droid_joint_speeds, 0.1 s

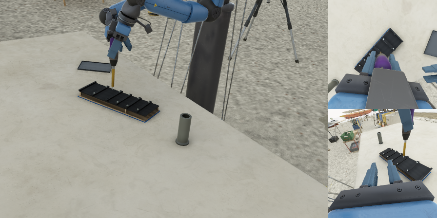R joints 1 -13 86 76 -76 76, 363 -8 164, 17 94 -29, 98 -18 0, 30. L joints -9 2 106 9 -89 -25, 500 117 208, 28 -20 -94, -57 -82 0, 37. Torso joints 816. Base. Camera 1222 1280 735, -57 -67 -48, -79 61 9

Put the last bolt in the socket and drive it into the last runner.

[0.00, -0.01, 0.01, 0.00, 0.00, 0.00, 0.69, 0.14, 0.19, -0.34, 0.04, 0.13, -0.11, 0.71, 0.000, 0.000, 0.000, 0.00]
